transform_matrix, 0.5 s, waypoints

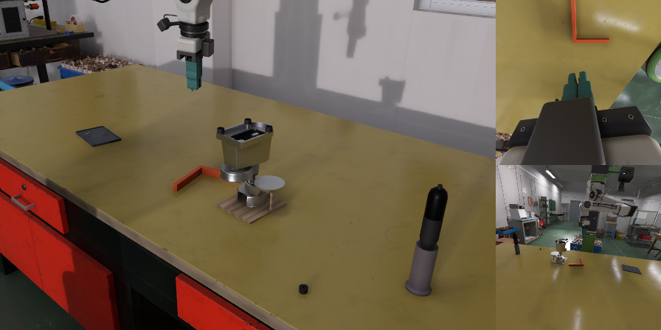R 644 -57 1026, 6 11 -99, -91 -41 -10, 6. Base. Camera -126 -928 1346, 68 60 -43, 67 -74 2
matrix: 0.418 -0.907 0.060 0.644 -0.906 -0.410 0.106 -0.057 -0.071 -0.099 -0.993 1.026; gripper: 0.006
base: 0.000 0.000 0.000

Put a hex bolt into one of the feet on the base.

matrix: 0.257 -0.962 -0.089 0.665 -0.869 -0.270 0.415 -0.249 -0.424 -0.029 -0.905 1.011; gripper: 0.000
